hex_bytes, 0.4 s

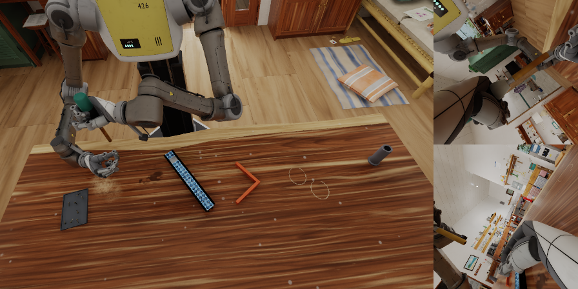R -385 716 432, 93 -25 29, 30 2 -95, 0, tips 19 45 122, 20 56 123, 7 48 71, -11 45 63. L -429 488 400, -84 4 -55, 54 -3 -84, 0, tips 22 -62 116, 21 -39 75, 6 -39 74, -10 -35 68. Base. Camera 869, -2 83 56, 100 2 0

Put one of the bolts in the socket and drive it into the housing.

800800800800800800FFF800800800800800800800800800800800800AAC81B81880180B7FDFFF8008008007F47FF80D800800800800800800800800800
